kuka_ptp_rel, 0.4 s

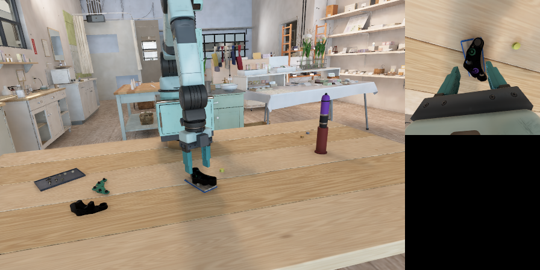R joints 0 50 2 113 -5 17 -20, 433 -19 66, 0 0 -100, -44 90 0, 60. Camera 1149 -133 392, -94 18 -29, 20 98 -6

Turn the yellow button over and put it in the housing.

PTP_REL {A1 0.30, A2 -1.15, A3 1.04, A4 0.82, A5 -2.37, A6 0.44, A7 -3.10}
GRIP(32.1)
